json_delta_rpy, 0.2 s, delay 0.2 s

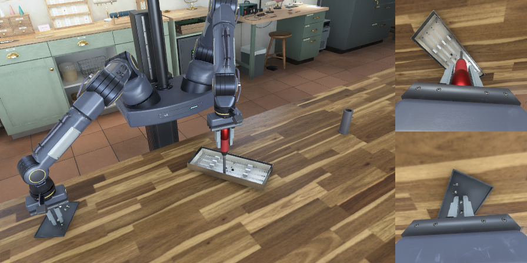R 421 -583 16, -6 0 -100, 1 -100 0, 10. L 511 12 160, -3 0 -100, -16 -99 0, 35. Base. Camera 1233 -435 742, -76 37 -53, 46 89 -6

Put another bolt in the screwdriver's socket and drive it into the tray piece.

{"right": {"position": {"x": -5.2, "y": -0.1, "z": 6.9}, "grip": 0.12}, "left": {"grip": 0.23}}
